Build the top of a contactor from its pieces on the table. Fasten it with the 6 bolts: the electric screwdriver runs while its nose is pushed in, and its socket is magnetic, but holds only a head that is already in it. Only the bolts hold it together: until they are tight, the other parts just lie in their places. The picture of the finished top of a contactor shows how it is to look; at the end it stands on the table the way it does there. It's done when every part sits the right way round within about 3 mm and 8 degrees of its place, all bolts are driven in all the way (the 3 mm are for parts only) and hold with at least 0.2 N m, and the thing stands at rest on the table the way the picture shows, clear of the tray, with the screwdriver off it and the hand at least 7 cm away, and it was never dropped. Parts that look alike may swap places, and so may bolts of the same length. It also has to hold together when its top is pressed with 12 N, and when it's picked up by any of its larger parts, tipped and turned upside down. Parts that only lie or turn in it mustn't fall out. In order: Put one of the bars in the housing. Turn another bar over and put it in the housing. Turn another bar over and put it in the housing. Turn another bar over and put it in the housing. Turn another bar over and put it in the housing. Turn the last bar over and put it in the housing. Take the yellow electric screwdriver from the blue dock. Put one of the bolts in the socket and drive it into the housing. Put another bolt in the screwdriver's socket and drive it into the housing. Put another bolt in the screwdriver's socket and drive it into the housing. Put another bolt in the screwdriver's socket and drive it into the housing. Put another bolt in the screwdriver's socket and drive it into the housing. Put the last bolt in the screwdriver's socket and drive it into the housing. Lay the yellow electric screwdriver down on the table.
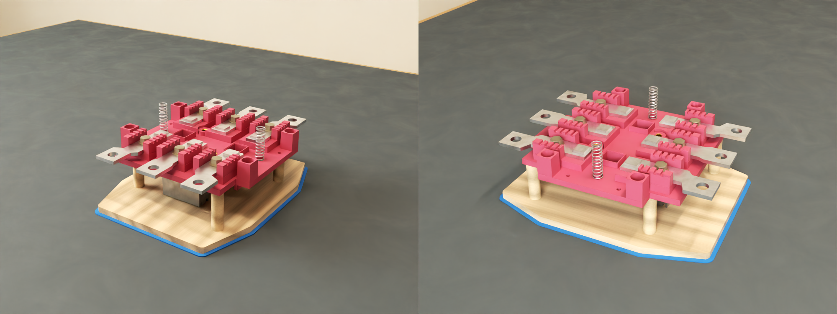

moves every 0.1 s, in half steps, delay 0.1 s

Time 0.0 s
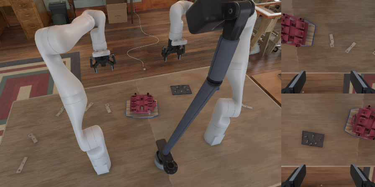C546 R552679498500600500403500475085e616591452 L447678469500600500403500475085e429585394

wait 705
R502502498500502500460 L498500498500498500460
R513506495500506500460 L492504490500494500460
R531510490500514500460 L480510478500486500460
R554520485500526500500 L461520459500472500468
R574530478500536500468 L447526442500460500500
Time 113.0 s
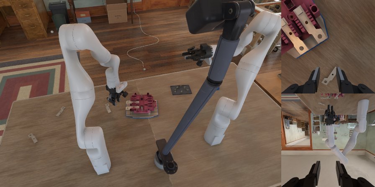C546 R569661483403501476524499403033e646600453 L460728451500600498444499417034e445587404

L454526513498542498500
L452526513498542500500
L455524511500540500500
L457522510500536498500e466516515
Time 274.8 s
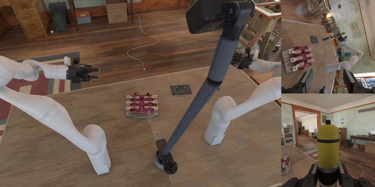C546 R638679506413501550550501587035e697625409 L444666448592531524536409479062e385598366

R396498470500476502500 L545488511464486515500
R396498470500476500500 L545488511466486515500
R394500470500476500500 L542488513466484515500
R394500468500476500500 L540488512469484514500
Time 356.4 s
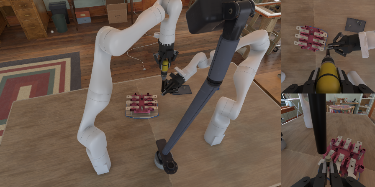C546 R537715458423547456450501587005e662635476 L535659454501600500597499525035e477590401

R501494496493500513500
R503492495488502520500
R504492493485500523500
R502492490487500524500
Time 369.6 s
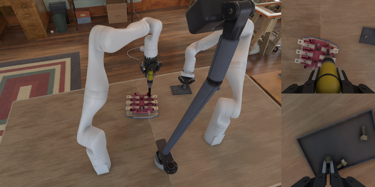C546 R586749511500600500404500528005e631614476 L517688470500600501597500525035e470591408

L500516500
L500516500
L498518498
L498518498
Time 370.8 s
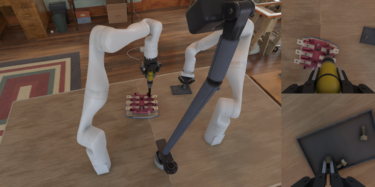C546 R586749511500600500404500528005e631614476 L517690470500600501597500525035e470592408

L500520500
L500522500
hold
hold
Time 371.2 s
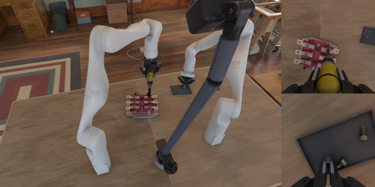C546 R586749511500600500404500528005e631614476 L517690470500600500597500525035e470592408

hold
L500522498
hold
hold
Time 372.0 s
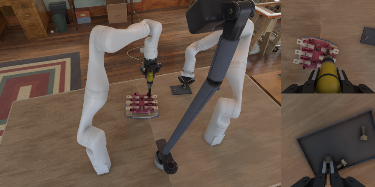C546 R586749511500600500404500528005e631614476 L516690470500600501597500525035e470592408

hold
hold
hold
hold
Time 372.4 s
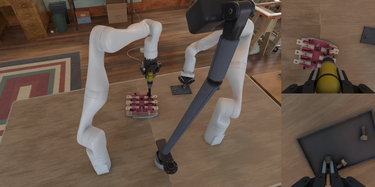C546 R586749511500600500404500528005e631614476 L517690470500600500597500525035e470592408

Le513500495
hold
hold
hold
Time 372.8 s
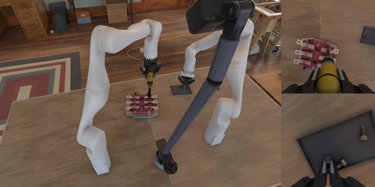C546 R586749511500600500404500528005e631614476 L517690470500600500597500525035e472592407

hold
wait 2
R500496500
R500484498
R497466495500502502500
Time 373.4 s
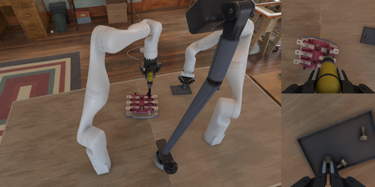C546 R586748511500600500404500528005e631614476 L516690470500600500597500525035e472592407

R484454480493508513500
R469450463485516523500 L500518498
R452454443474526536500 L500508498
R436458432466530544500 L501490496
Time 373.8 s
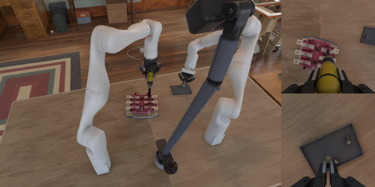C546 R581739506489599494407492536005e637610471 L516690470500600500597500525035e472592407

R432462423459532549500 L506458493
R429460420455532548500 L513432486
R428460416451532547500 L530408475
R427458418450530547500 L539412467
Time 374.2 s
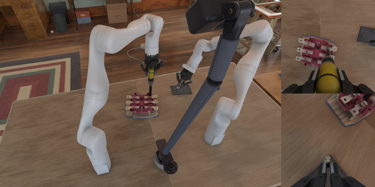C546 R569731492459588476421478557005e654618469 L518683469500600501597499525035e471590405

R427458418446526544500 L549418459
R427458420444522542500 L549418459
R427456420442520541500 L549418459
R430454424445518540500 L547426463
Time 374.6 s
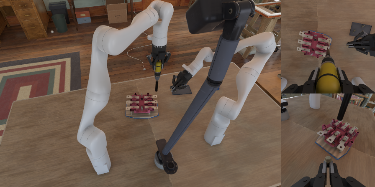C546 R553722473428555458442485580005e669636472 L528664460500600501597500525035e475589401

R435462431452512533500 L539454469
R442472443465508523500 L527490477
R453484460481504512500 L513518488
R466494477493502507500 L505522495
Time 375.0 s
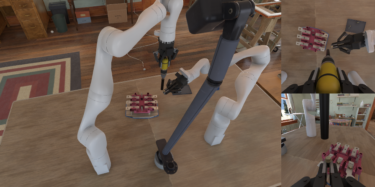C546 R540714460416526452450500587005e675659477 L535657454500600500597500525035e479590399

R484500490 L500514498
hold
hold
hold
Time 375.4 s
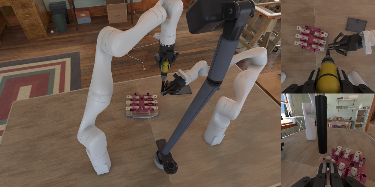C546 R537714458415524452451500587005e674663479 L535660454500600500597500525035e479590399

hold
hold
R498500500
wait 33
R500500498
R501498494
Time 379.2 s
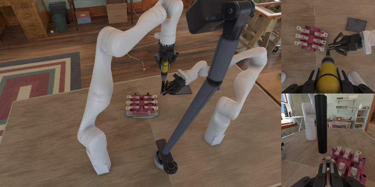C546 R536714458415524452451500587005e674663479 L535660454500600500597500525035e479589399

R502496492
R502494490
R502494490
R504492493
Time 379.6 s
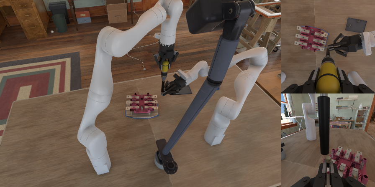C546 R537714456415524452451500587005e675662478 L535660454500600500597500525035e479589399

R503490496
R502488498
R500490500
R500492502
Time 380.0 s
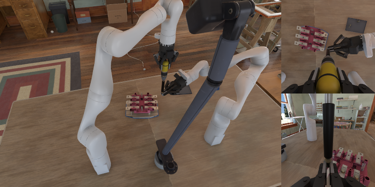C546 R537712455415524452451500587005e675661477 L535660454500600500597500525035e479589399

R500494500
R500492500
Re496488501
R500492500
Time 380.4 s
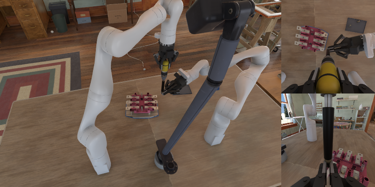C546 R537710455415524452451500587005e675660477 L535659454500600500597500525035e479589399

R500492500
R500490500
R500490500
R500490500
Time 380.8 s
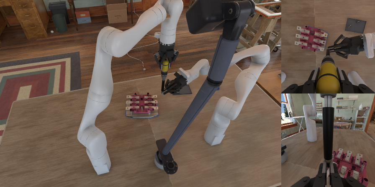C546 R537710455415524452451500587005e675658477 L535658454500600501597499525035e479589399

hold
R500492500
hold
hold
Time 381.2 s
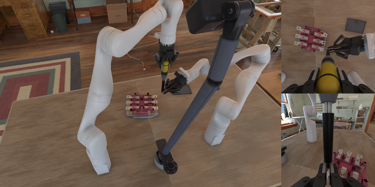C546 R537708455415524452451500587005e675657477 L536659454501600501597499525035e479589399

R500500498
R500504498
hold
hold
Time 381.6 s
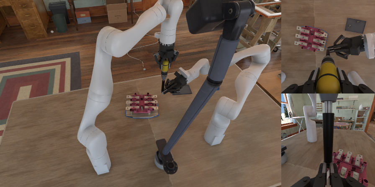C546 R537709455415524452451500587005e675657477 L535659454501600501597499525035e479589399

hold
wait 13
R502498500500500500512
R500500500
hold
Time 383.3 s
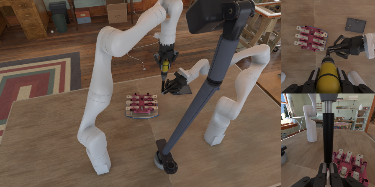C546 R537709455415524452451500587006e675657477 L535659454501600500597499525035e479589399

hold
hold
R509500506 L500486500
R520500512498500500493 L500476500
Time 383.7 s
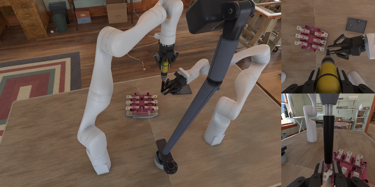C546 R537709455415524452451500587018e675657477 L535660454500600500597500525035e479590399

R528504522494502491500 L494466501
R534508525486504479500 L481462502
R533512529478506467500 L456478505
R526516530470510457500 L431506506
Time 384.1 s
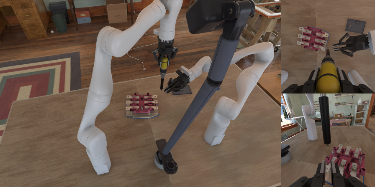C546 R542709459416527452452508588011e676652474 L534654454500600500597500524035e479589399

R517516526467514452500 L417532507
R515516526469518451500 L413542507
R515516526471520451500 L411540508
R516516524471520451500 L411542508
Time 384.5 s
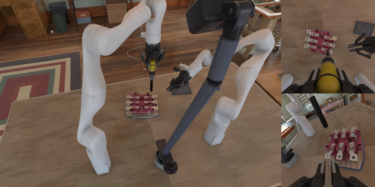C546 R548713465424545453473544586011e665632472 L516660456500600500597499524035e468584394

R514516523473522454500 L412542509
R514516523475524454500 L412542509
R514516523479524455500 L423542507
R512516523480526457500 L442544506
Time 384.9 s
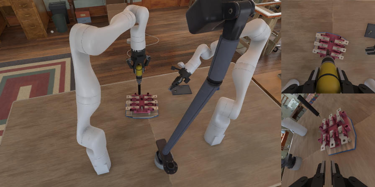C546 R551717470434560454505564577011e650616470 L497670458501600500597499525035e460581389

R512516521482526458500 L465546503
R514514521484528458500 L477546501
R514512521486528460500 L490542500
R514514521485530462500 L498534500
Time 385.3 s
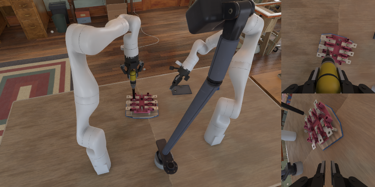C546 R554720474445572458539567563011e636607468 L490680458500600500597499525035e457581388

R512514521487530463500 L500520500
R512514519489530463500 L500508500
R512512521491530463500
R512512519493532464500
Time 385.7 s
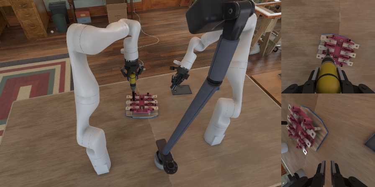C546 R556722478455580461565559548011e623601465 L490684458500600500597500525035e457581389

R512512519495532466500
R512512519497532467500
R512512519497532467500
R510510518496534469500
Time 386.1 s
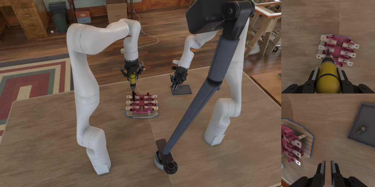C546 R560725483469589466588540524011e612598463 L490684458500600500597500525035e457581389

R512512519498534469500
R512512519500534469500
R510514518502532470500
R512516519504532472500
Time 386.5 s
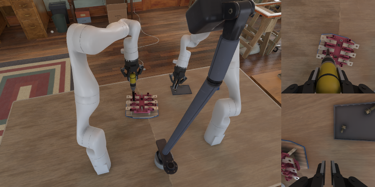C546 R562728487481594471598520500011e602597461 L490684458500600500597500525035e457581389

R509522514503532474500
R511528515503530476500
R508534510504520482500
R503534505502510490500
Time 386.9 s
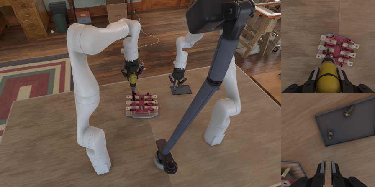C546 R564732490492597476598502478011e593597460 L490684458500600500597500525035e457581389

R498524500
hold
hold
R500500500
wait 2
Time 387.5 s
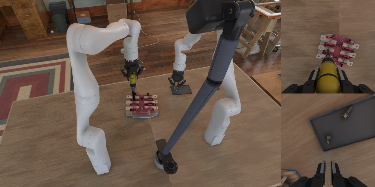C546 R564736490494597477597500476011e590600462 L490684458500600500597500525035e457581389

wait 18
R501504504498500502500 L500498502
R504512511494500501500 L501500504
R508522522489500502500
R507530528487500503500 L500502502
R507532526487502503500 L500502500
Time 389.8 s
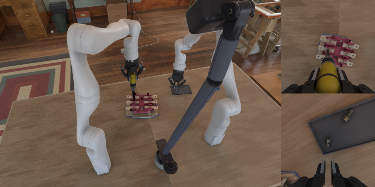C546 R565739493493596473597500476011e590603467 L490684459500600500597500525035e458582390

R503530517 L500502500
R502524511 L500502500
R501520504500500500500 L500504500
R500516502 L500506500
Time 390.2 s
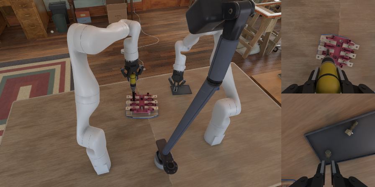C546 R566744496492594467597500475011e591611475 L490685459500600500597500525035e458582390

R502512502 L500508500
R502506502 L500506500
R500504500
R500502500
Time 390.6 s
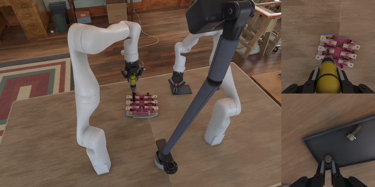C546 R566747497492594467597500475011e591612476 L490687459500600500597500525035e458582391

hold
R500500500500500500489
hold
hold
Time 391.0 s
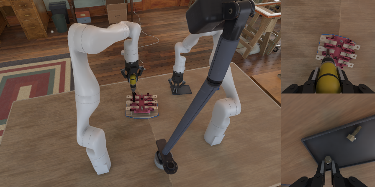C546 R566748497492594467597500475007e591612476 L490687459500600500597500525035e458582391

hold
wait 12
L500500500
L500506500
L500512500
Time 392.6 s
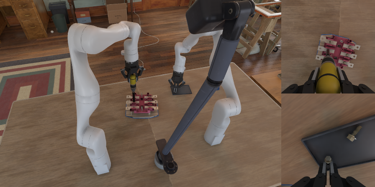C546 R566748497492594467597500475005e591612476 L490687459500600500597500525035e458582391

L500514500
L500516500
L500514498
L500514498
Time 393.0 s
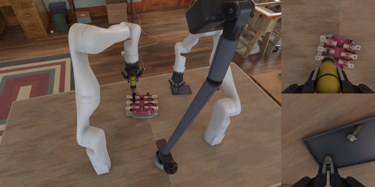C546 R566748497492594467597500475005e591612476 L490689459500600500597500525035e458582391

L500514498
hold
L500516498
L500516498
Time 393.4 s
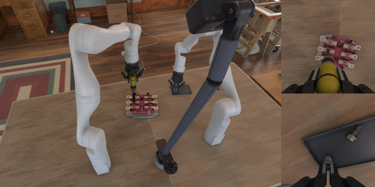C546 R566748497492594467597500475005e591612476 L490689459500600500597500525035e458582392

hold
L500516498
hold
L500516498
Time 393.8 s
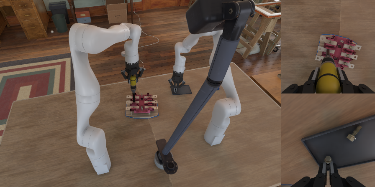C546 R566748497492594467597500475005e591612476 L490689459500600500597500525035e458582392

hold
L498516500
L498516500
L500516498
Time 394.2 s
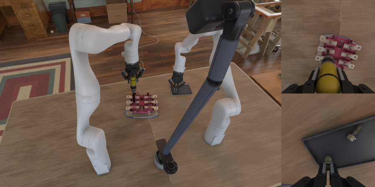C546 R566748497492594467597500475005e591612476 L490690459500600500597500524035e458582392

L500516498
L500516498
hold
L500516498
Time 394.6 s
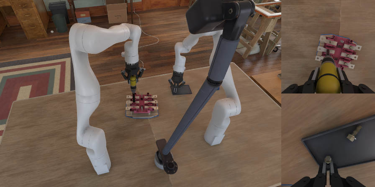C546 R566748497492594467597500475005e591612476 L490690459500600500597500525035e458582392

L500516498
L500518498
hold
hold
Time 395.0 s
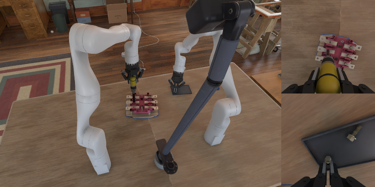C546 R566748497492594467597500475005e591612476 L490690459500600500597500525035e458582392

hold
hold
hold
hold
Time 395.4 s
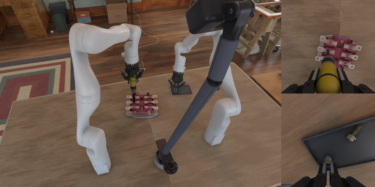C546 R566748497492594467597500475005e591612476 L490690459500600500597500525035e458582392

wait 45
R500488500
R500474498500498502500
R495460493500488510500
R491458484500476518500
R486464479501466525500
